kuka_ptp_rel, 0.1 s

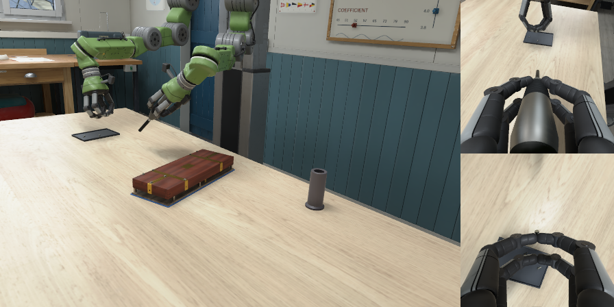R joints -16 22 50 18 54 -105 17, 585 42 84, -5 35 -94, 85 50 14, 0, tips 18 -6 131, 18 7 131, -18 6 130, -18 -7 131. L joints 36 -9 82 19 95 -134 37, 498 291 152, 21 -70 -68, -96 -28 0, 11, tips 19 13 144, 18 -14 145, -18 -12 144, -18 12 144. Torso joints 706. Base. Camera 1109 1362 423, -62 -72 -32, -76 64 5

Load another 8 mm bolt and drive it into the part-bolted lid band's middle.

R: PTP_REL {A1 0.48, A2 -0.29, A3 -0.48, A4 -0.88, A5 3.37, A6 0.57, A7 2.03}
L: PTP_REL {A1 -0.55, A2 -0.15, A3 -0.17, A4 -0.94, A5 2.72, A6 0.17, A7 -0.22}
L: GRIP(0.4)
SET_torso({t1 -7.3})
